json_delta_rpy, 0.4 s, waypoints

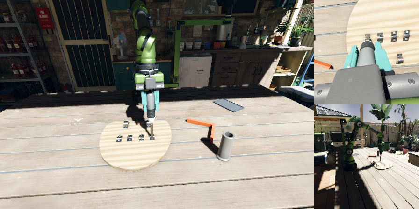R 445 34 168, 16 1 -99, 8 -100 0, 32. Camera 906 29 422, -88 5 -47, 7 100 -2

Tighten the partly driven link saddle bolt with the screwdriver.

{"arm": {"position": {"x": 0.1, "y": 0.0, "z": 0.0}, "rotation": {"roll": 0.0, "pitch": -0.1, "yaw": 0.0}, "grip": 0.00}}
